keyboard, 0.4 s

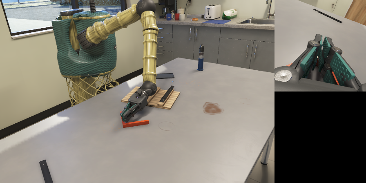R -94 560 926, -56 27 -78, -82 0 58, 5. Base. Camera 1374, -3 42 91, 100 6 0

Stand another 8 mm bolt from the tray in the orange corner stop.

> r1 s2 x5
